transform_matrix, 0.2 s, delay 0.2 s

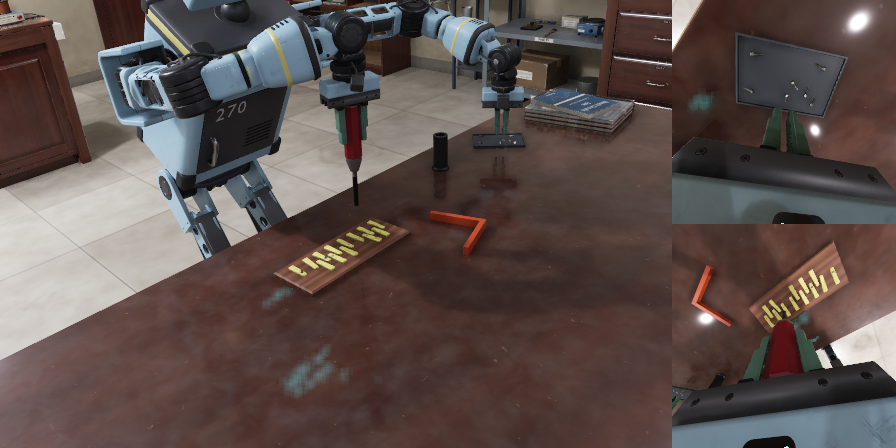R 555 -55 266, -1 -1 -100, -35 -94 1, 33. L 478 609 51, 0 -1 -100, 81 58 -1, 9. Base. Camera 1437 -889 731, -66 58 -48, 69 72 -8
right matrix: 0.937 -0.350 -0.005 0.555 -0.350 -0.937 -0.007 -0.055 -0.002 0.008 -1.000 0.266; gripper: 0.033
left matrix: -0.579 0.815 -0.005 0.478 0.815 0.579 -0.005 0.609 -0.002 -0.007 -1.000 0.051; gripper: 0.009
base: 0.000 0.000 0.000

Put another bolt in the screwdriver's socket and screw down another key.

right matrix: 0.937 -0.350 -0.005 0.555 -0.350 -0.937 -0.007 -0.054 -0.002 0.008 -1.000 0.267; gripper: 0.000
left matrix: -0.578 0.816 -0.003 0.478 0.816 0.578 -0.005 0.609 -0.003 -0.005 -1.000 0.047
